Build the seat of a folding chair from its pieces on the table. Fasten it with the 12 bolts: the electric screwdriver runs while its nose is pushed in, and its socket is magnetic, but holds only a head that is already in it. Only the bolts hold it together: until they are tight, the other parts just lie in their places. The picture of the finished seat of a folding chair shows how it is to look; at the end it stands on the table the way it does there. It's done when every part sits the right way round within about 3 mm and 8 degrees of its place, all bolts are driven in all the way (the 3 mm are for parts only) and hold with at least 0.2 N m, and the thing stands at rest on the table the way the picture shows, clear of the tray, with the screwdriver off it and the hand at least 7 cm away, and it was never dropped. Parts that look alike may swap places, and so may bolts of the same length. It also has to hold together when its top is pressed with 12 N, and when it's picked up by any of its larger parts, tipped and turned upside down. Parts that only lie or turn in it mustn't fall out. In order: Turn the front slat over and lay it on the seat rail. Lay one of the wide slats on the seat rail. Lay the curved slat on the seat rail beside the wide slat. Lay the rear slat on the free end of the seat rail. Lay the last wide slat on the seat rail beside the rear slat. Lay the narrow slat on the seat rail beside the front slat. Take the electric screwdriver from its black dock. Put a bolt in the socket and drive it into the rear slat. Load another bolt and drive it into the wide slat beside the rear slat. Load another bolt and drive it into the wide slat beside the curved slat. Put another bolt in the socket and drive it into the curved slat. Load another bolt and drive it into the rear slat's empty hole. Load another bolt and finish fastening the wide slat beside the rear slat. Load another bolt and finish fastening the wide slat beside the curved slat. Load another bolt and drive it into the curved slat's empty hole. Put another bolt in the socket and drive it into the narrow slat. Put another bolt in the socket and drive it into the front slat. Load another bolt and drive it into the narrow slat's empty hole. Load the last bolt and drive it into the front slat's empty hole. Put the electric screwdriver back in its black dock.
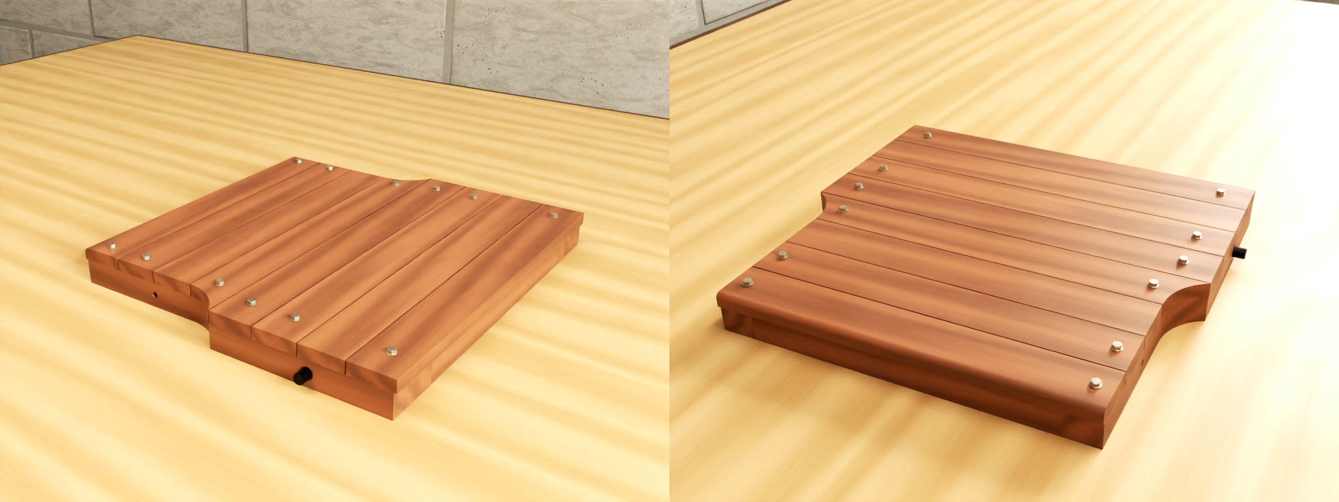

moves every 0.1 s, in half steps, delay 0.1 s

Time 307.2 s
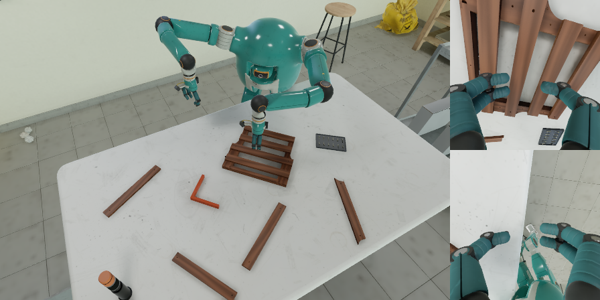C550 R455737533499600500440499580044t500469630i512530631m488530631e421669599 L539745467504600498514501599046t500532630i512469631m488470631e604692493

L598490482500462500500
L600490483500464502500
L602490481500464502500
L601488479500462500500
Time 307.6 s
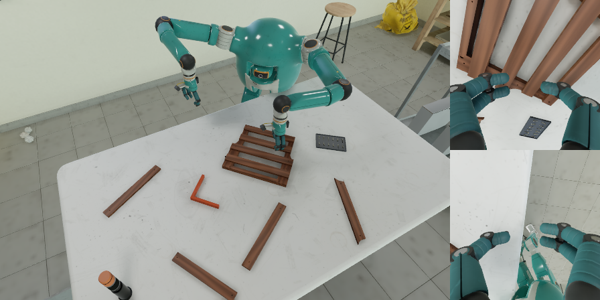C550 R455737533499600500440499580044t500469630i512530631m488530631e421669599 L563742463503600499483502598046t500532630i512469631m488469631e629690495

L598492480500462500500
L596492482500462500500
L596490480500462500500
L598492480500464500500
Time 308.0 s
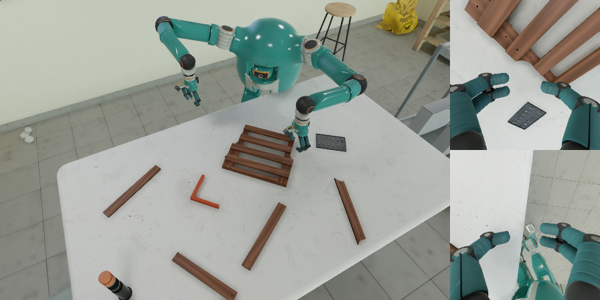C550 R455737533499600500440499580044t500469630i512530631m488530631e421669599 L582740459503600499458502591046t500532630i512469631m488469631e641688499

L600496481498464500500
L603498479498462500500
L603498479500462502500
L601500479500462502500
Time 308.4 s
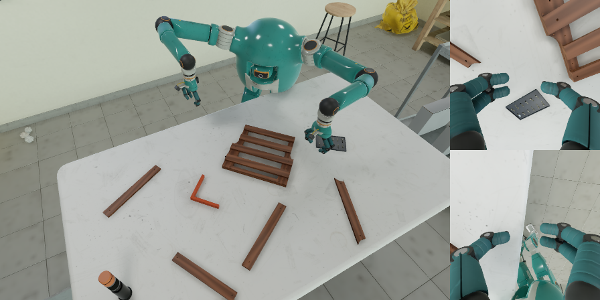C550 R455737533499600500440499580044t500469630i512530631m488530631e421669599 L606739454502600499432502574046t500532630i512469631m488469631e657685509

L600502481500462500500
L598502482500464500500
L598502484500462502500e531482529
Re500500500 L598504484498462500500
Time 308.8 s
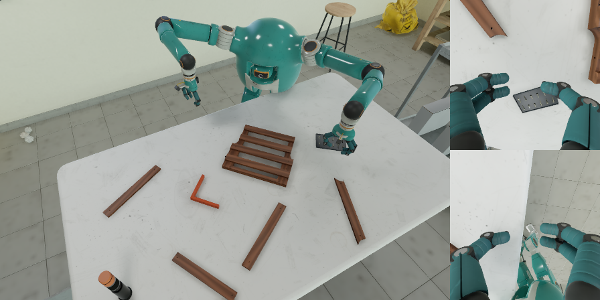C550 R455737533499600500440499580044t500469630i512530631m488530631e421669599 L625740451501600500416501555046t500532630i512469631m488469631e663684514

L600506481498462500500
L600510483500464500500
L601502479500464502500
L602510481500462500500
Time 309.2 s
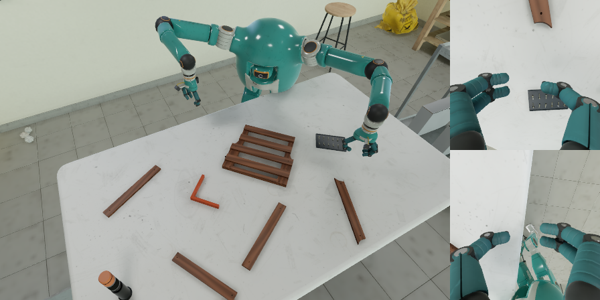C550 R455737533499600500440499580044t500469630i512530631m488530631e421669599 L647741447501600500404501529046t500532630i512469631m488469631e668683519

L600512483500464500500
L589510485500468500500e495502495
L572508487498472500500
L554504489498480500500
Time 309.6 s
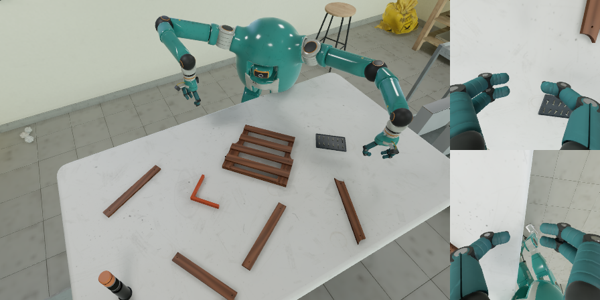C550 R455737533499600500440500580044t500469630i512530631m488530631e421668599 L669743443499600499400499501046t500532630i512469631m488469631e667684518

L534506495500488498500
L515500497
L504500499
hold
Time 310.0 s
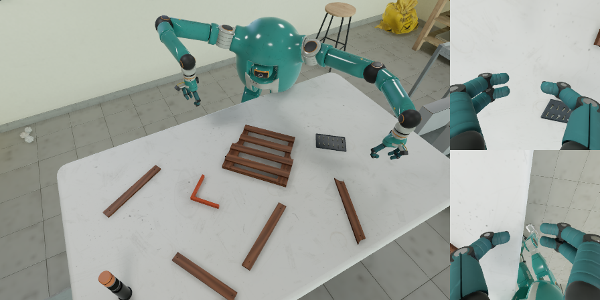C550 R455737533499600500440499580044t500469630i512530631m488530631e421668599 L674743442500600500400500495046t500532630i512469631m488469631e666685517

hold
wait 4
B503497500
B508491500
B515485500
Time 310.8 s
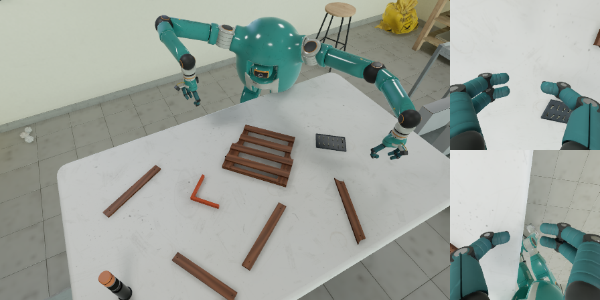C550 R454737533499600500440499580044t500469630i512530631m488530631e421668598 L673744442500600500400500496046t500532630i512469631m488469631e666685517

B521479500
B526473501
B529469501
B531467501
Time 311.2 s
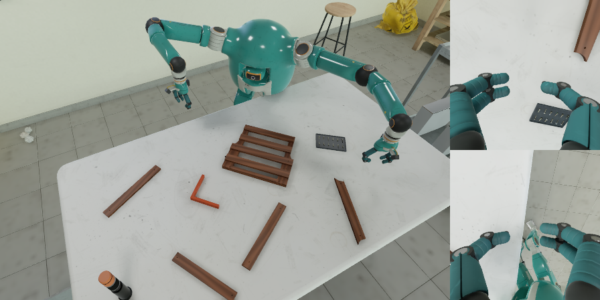C550 R440737526499600500440499580044t500469630i512530631m488530631e406668591 L659744435500600500400500495046t500532630i512469631m488469631e651685510

B533466500
B533466500
B532467501
B529470501
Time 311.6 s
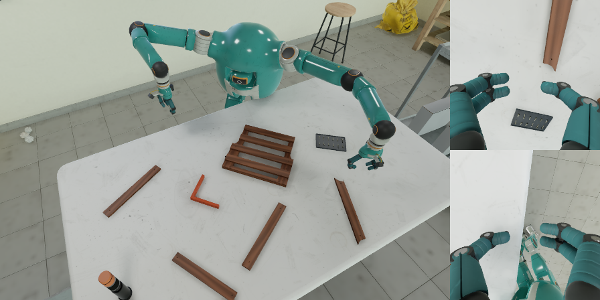C550 R421737516499600500440499580044t500469630i512530631m488530631e387668582 L640744426500600500400500495046t500532630i512469631m488469631e633685501

B525475500
B519480500
B514485500
B508492500
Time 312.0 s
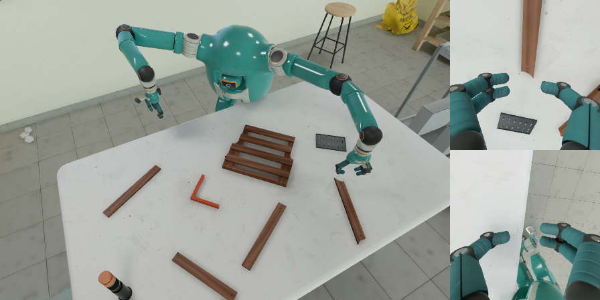C550 R409738511500600500440499580044t500469630i512530631m488530631e375668576 L629744421500600500400500495046t500532630i512469631m488469631e621685495

hold
hold
L504500501
hold
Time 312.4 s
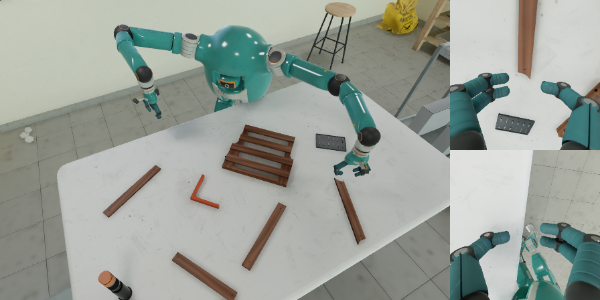C550 R409737511499600500440499580044t500469630i512530631m488530631e375668576 L628744420500600500400500495046t500532630i512469631m488469631e620685495

hold
hold
hold
hold
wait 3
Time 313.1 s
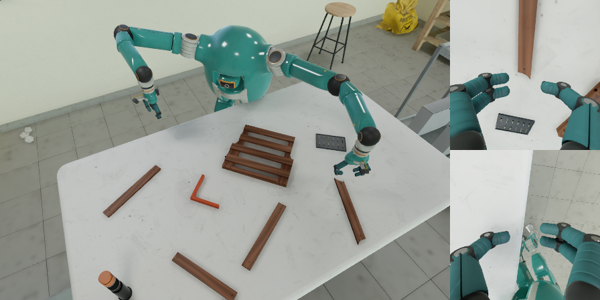C550 R409737510499600500440499580044t500469630i512530631m488530631e375668576 L628743420500600500400500495046t500532630i512469631m488469631e620685495

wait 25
L500506500
L500518502
L500536500
L502552498
L500562498
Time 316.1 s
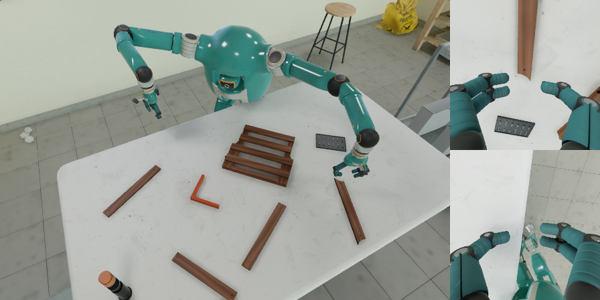C550 R409737511499600500440499580044t500469630i512530631m488530631e375668576 L628749420500600500400500495046t500532630i512469631m488469631e620687494

L500568500
L502564502
L500552500
L500538500
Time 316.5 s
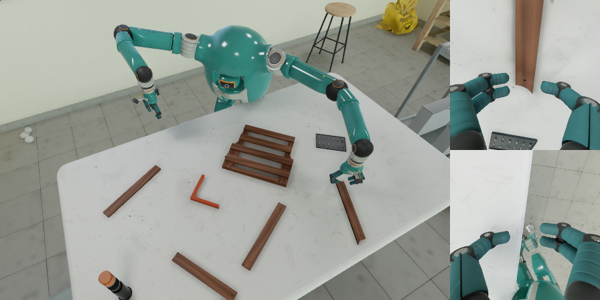C550 R409737510499600500440499580044t500469630i512530631m488530631e375668576 L628763420500600500400500495046t500532630i512469631m488469631e620693494

L500528500
L500518498
L500510498
hold
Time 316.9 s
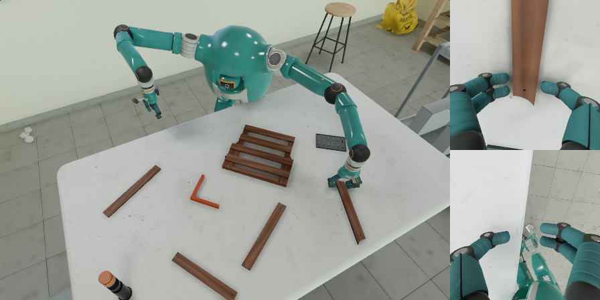C550 R409737510499600500440499580044t500469630i512530631m488530631e375668576 L628768420500600500400500495046t500532630i512469631m488469631e619695493

L500502500
hold
Lm500499500
hold
hold
hold
hold
hold
hold
hold
Lm500499501
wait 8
Lm500498501
hold
hold
hold
hold
hold
Li500499501
hold
hold
hold
L502502500
Li500499500
hold
hold
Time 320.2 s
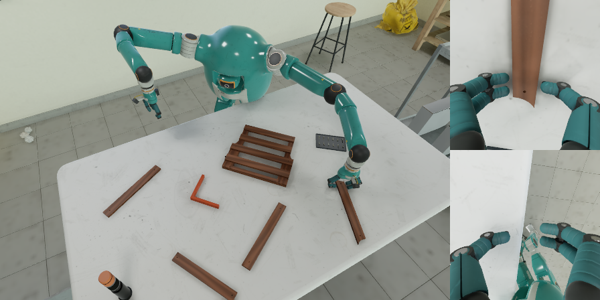C550 R409737511499600500440499580044t500469630i512530631m488530631e375668576 L628768420501600500400500495046t500532630i512469631m488469631e619695493

hold
hold
hold
hold
Li500501500
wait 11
Lm500499500
hold
hold
hold
Lm500499501
hold
hold
Li500499500
hold
hold
Li500501500
Lt500497500i500505500m500505500
hold
Lt500494500i500505500m500505500
Lt500495500i500505500m500505500
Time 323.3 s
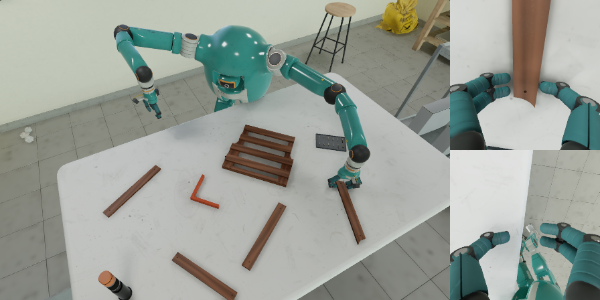C550 R409737511499600500440499580044t500469630i512530631m488530631e375668576 L629768420500600500400500495040t500530630i512473631m488472630e619695493

Lt500496500i500505500m500505500
Lt500497500i500505500m500505500
Lt500502500i500501500m500501500
Lt500495497i500505498m500504498
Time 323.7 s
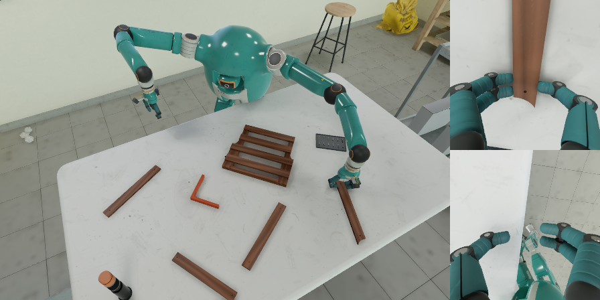C550 R409737511499600500440499580044t500469630i512530631m488530631e375668576 L628768420500600500400500495034t500527630i512477631m488476631e619695493

Lt500488494i500510496m500509496
Lt500483492i500513494m500513494
Lt500485493
Lt500483492i500515494m500514494
hold
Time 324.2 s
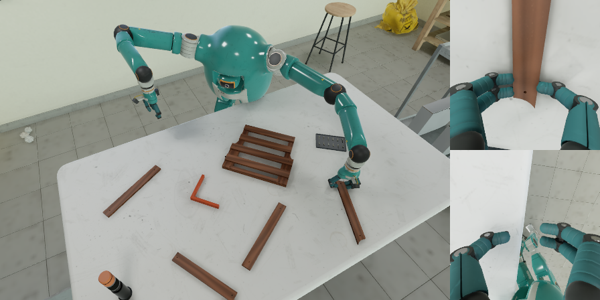C550 R409737510499600500440499580044t500469630i512530631m488530631e375668576 L628768420500600500400500495030t500525629i512478630m488477630e619695493

hold
L500498500
L498494500
L498488500
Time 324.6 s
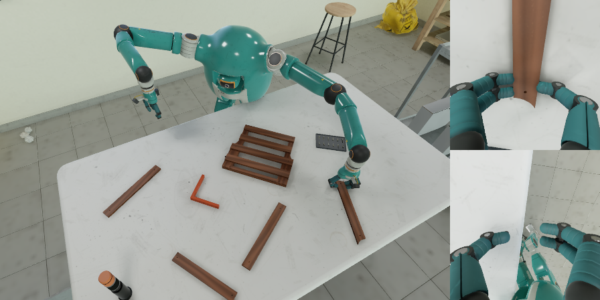C550 R409737510499600500440499580044t500469630i512530631m488530631e375668576 L628768420500600500400500495030t500525629i512478630m488478630e619695493

L500482500
L502474500
L500462500
L498454502
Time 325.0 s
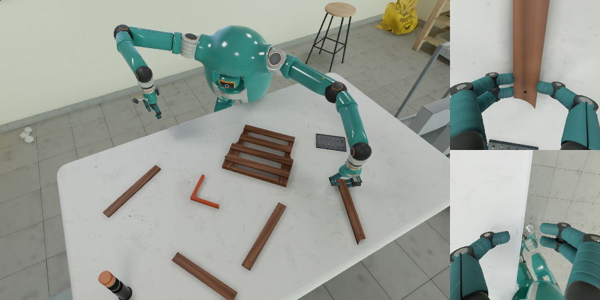C550 R409737510499600500440499580044t500469630i512530631m488530631e375668576 L628762420500600500400500495030t500525629i512478631m488478630e620692494

L495448503500498500500
L488448510500496500500m500513495
L472452514498492500500
L456460525498486500500
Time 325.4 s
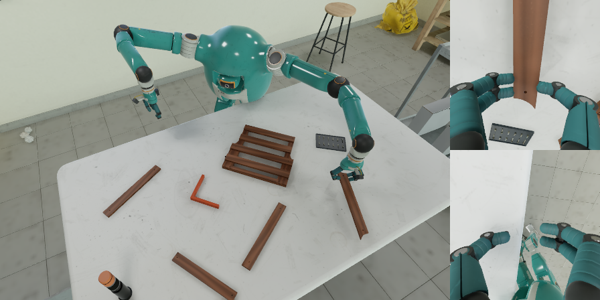C550 R409737510499600500440499580044t500469630i512530631m488530631e375668576 L626753421501600500400501493030t500525629i512478631m488478630e621688495

L439468536498480500500
L425476543500476498500
L416480547500476498500
L412484548498474500500i500515493
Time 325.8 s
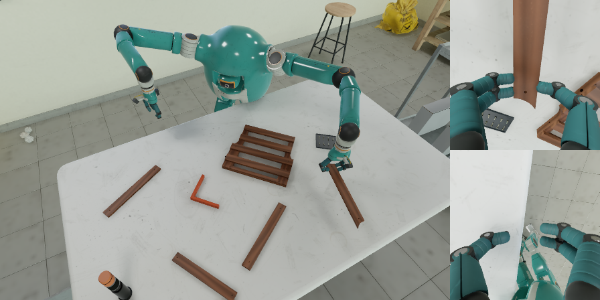C550 R409737511499600500440499580044t500469630i512530631m488530631e375668576 L612746429502600499402502478030t500525629i512478631m488478630e626681502

L412486546498474500500
L414490547500474498500
L414490547500474498500
L414490549498472500500
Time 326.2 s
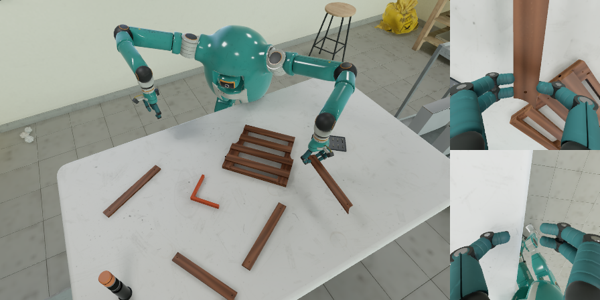C550 R409737510499600500440499580044t500469630i512530631m488530631e375668576 L591743441505600498410504457030t500525629i512478631m488478630e628678505

L416492549498472500500
L416494549498474500500e487500483
L412496546498474500500
L412500546498474498500
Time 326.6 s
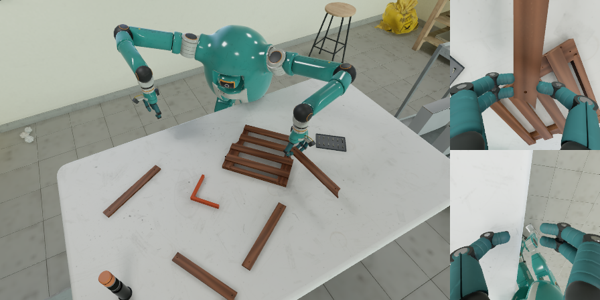C550 R409737510499600500440499580044t500469630i512530631m488530631e375667576 L572741452506600497420503440030t500525629i512478631m488478630e625678502

L413506551498474498500
L414506549498474500500
L416508549498472500500e458520456
Re500504500 L414510549498472500500
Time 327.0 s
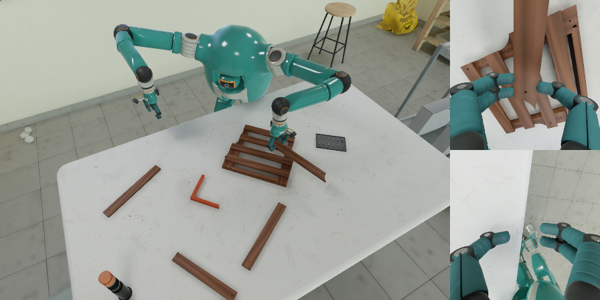C550 R409737511499600500440499580044t500469630i512530631m488530631e375667576 L556743461508600497431503427030t500525629i512478631m488478630e620682495

L414510547497474497500m500513496e442522448
L414514549497474497500
L412508546496474499500
L417520545498474500500
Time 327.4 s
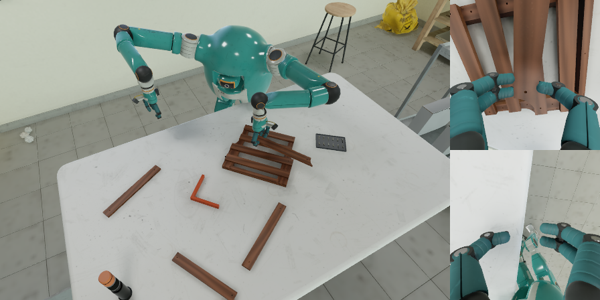C550 R409737510499600500440499580044t500469630i512530631m488530631e375668576 L537745471510599496447502415030t500525629i512478631m488478630e608687484

L422522540496476499500
L433524535498480500500
L451522526498484500500i500515492
L470520516498490500500
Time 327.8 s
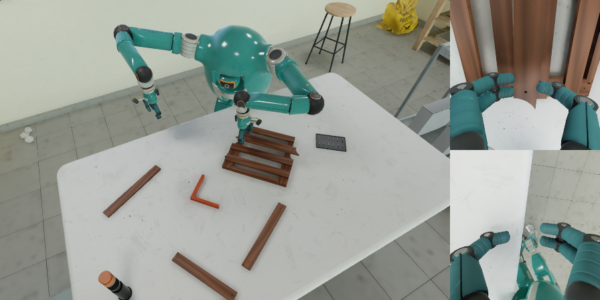C550 R409737510499600500440499580044t500469630i512530631m488530631e375668576 L522750480511599496462501408030t500525629i512478631m488478630e591694476

L486516507
L497510503500498500500
hold
hold
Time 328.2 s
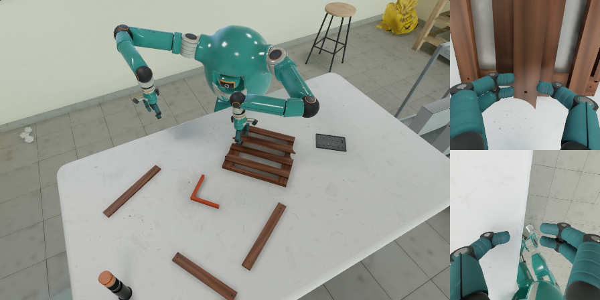C550 R409737510499600500440499580044t500469630i512530631m488530631e375668576 L519753481511599496465500406030t500525629i512478630m488478630e586697474

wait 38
Lm500512496
hold
hold
hold
hold
hold
hold
hold
hold
hold
hold
L500506500502500502500
L500514500501500504500
L502524500502500509500
L502528500502500511500
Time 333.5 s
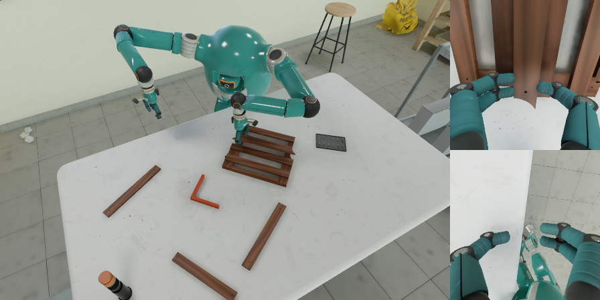C550 R409737510499600500440499580044t500469630i512530631m488530631e375668576 L519755481509600496465500406030t500525629i512478630m488478630e589698475

L502524500502500511500
L500518500502500509500
L500512500
L500506500502500502500
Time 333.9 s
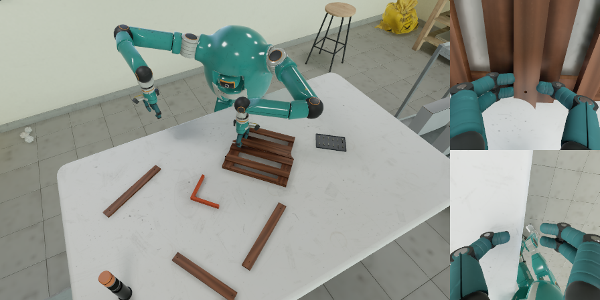C550 R409737510499600500440499580044t500469630i512530631m488530631e375668576 L519760482502600498465499406030t500525629i512478630m488478630e592700477

hold
hold
Li500515492
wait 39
Lt500489496i500510496m500508498
Lt500498500i500502500m500502500
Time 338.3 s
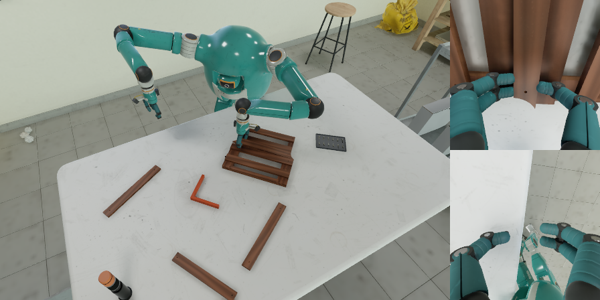C550 R409737510499600500440499580044t500469630i512530631m488530631e375668576 L519760482501600499465499406030t500525629i512478630m488478630e593701477

Lt500501500i500499500m500499500
Lt500502499i500498499m500498499
Lt500503499i500497499m500497499
Lt500505501i500494500m500494500
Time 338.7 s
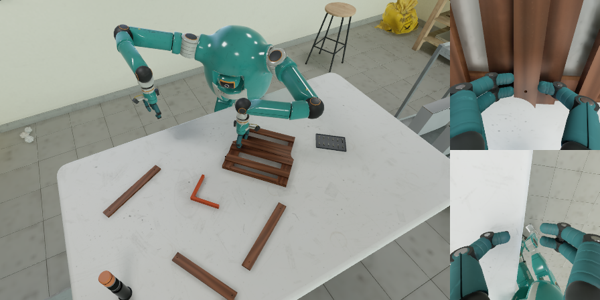C550 R409737510499600500440499580044t500469630i512530631m488530631e375668576 L519760482501600499465499406034t500528630i512476631m488476630e593701477

Lt500504500
Lt500501500
hold
hold
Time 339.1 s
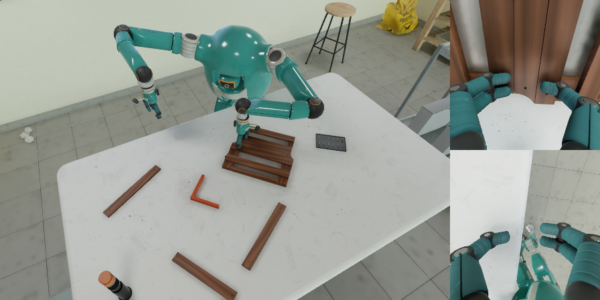C550 R409737510499600500440499580044t500469630i512530631m488530631e375668576 L519760482501600499465499406043t500531630i512471631m488471631e593701477

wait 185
L500498500
L500494500
L500486500e502486498
L500478502
L500468502
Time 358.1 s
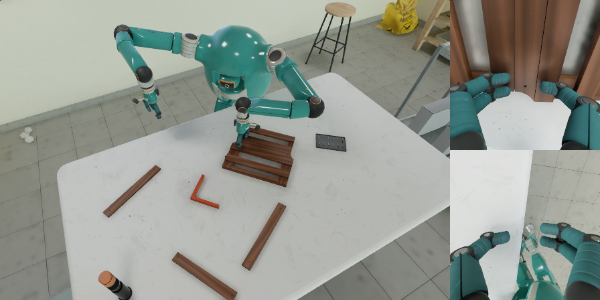C550 R409737510499600500440499580044t500469630i512530631m488530631e375668576 L519758482501600499465499406043t500531630i512471631m488471631e593700477

L500456500
L500450500t500502500i500498500m500498500
L500452502
L500460500t500501500m500499500
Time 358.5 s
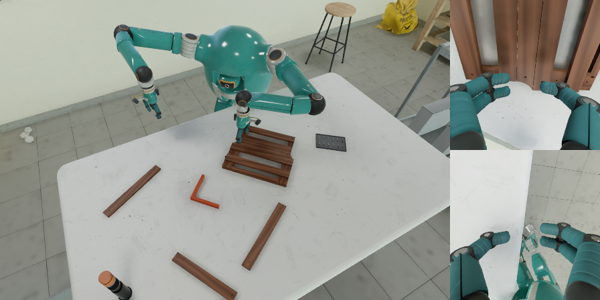C550 R409737510499600500440499580044t500469630i512530631m488530631e375668576 L519749482501600499465499406044t500531630i512470631m488470631e593695476

L500470500
L500482500
hold
hold
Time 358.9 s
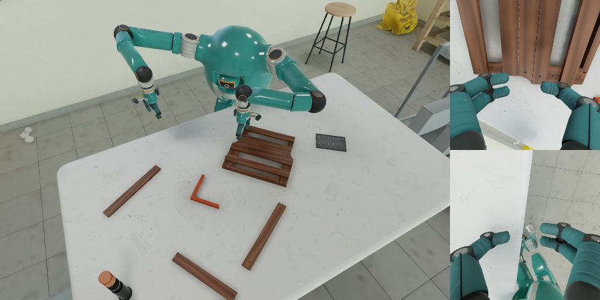C550 R409737510499600500440499580044t500469630i512530631m488530631e375668576 L519743482501600499465499406046t500532630i512469631m488469631e592692476

L500500498
hold
L500500500
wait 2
B501499500
B504496500
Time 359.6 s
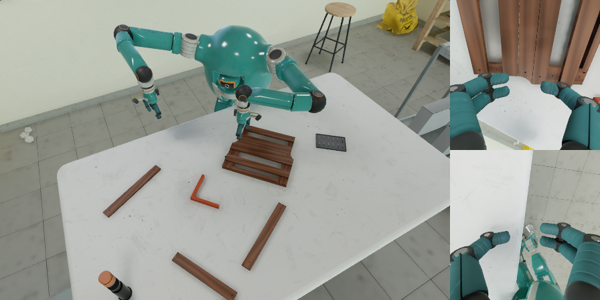C550 R409737510499600500440499580044t500469630i512530631m488530631e375668576 L519743482501600499465499406046t500532630i512469631m488469631e592692476

B509491500
B514485500
B519480500
B524475500
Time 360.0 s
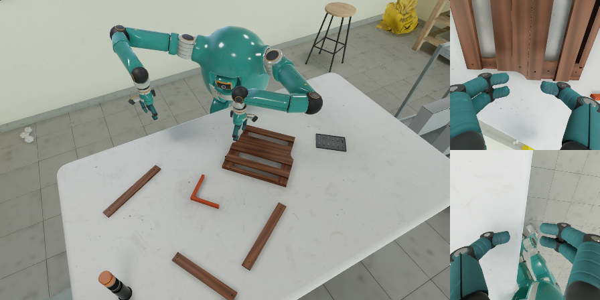C550 R402737507499600500440499580044t500469630i512530631m488530631e367668572 L512743478501600499465499406046t500532630i512469631m488469631e585692473

B527472500
B530469500
B532466500
B534464500
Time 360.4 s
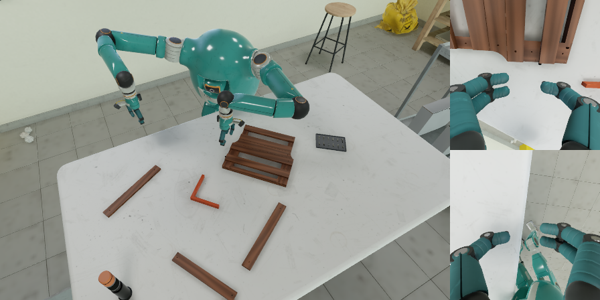C550 R385737499499600500440499580044t500469630i512530631m488530631e351668564 L495743470501600499465499406046t500532630i512469631m488469631e568692465

B535464500
B535464500
B534464500
B533465500
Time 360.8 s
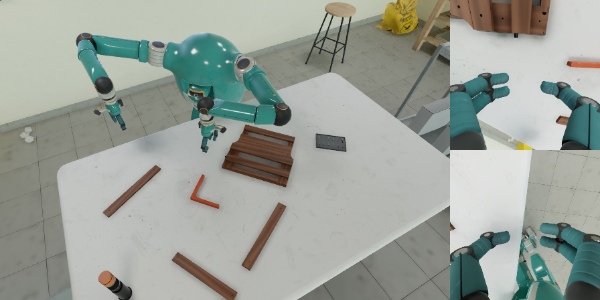C550 R365737489499600500440499580044t500469630i512530631m488530631e331668555 L475743461501600499465499406046t500532630i512469631m488469631e548692455

B531468500
B528471500
B525474500
B521478500
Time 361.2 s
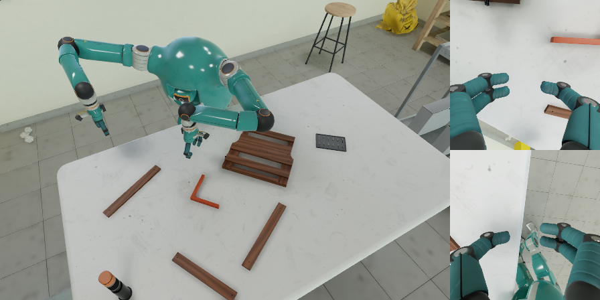C550 R349737481499600500440499580044t500469630i512530631m488530631e315668547 L459743453501600499465499406046t500532630i512469631m488469631e532692447

B516483500
B511489500
B506494500
hold
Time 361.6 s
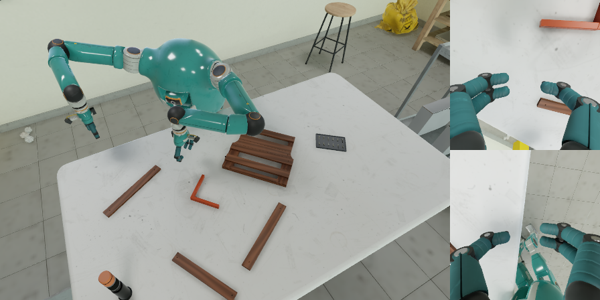C550 R342737478500600500440499580044t500469630i512530631m488530631e308668543 L452743449501600499465499406046t500532630i512469631m488469631e525692444

hold
hold
hold
hold
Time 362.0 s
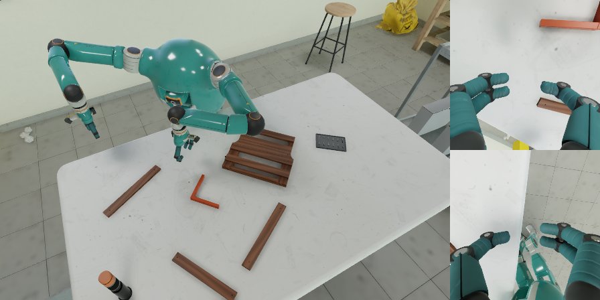C550 R342737478499600500440499580044t500469630i512530631m488530631e308668544 L452743450501600499465499406046t500532630i512469631m488469631e525692444

hold
hold
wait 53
L494500499500494500500
L483502494500486500500
